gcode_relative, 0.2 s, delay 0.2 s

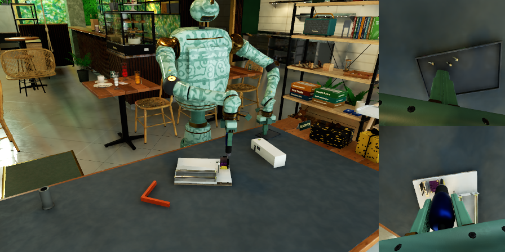R 521 -153 932, 1 0 -100, 88 -48 1, 35. L 304 323 783, 0 0 -100, 27 96 0, 0. Base. Camera 1427 -906 1505, -79 47 -39, 51 86 0

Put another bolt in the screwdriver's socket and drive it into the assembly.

T1 G91 G1 X0.4 Y0.0 Z2.0 A0.0 B0.0 C0.0 S24.3
T2 G91 G1 X0.0 Y0.0 Z0.0 A0.0 B0.0 C0.0 S4.3
